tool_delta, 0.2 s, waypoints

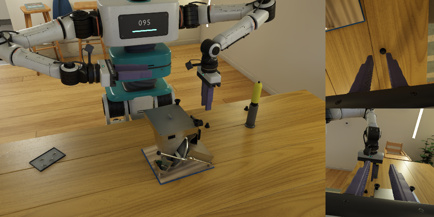R -57 409 900, 95 9 31, 31 0 -95, 44. L 192 625 1022, 2 100 1, -31 0 95, 30. Base. Camera 753, 0 53 85, 100 0 0

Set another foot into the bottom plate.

R500499507500503500500 L484506536500501500500 B500500500
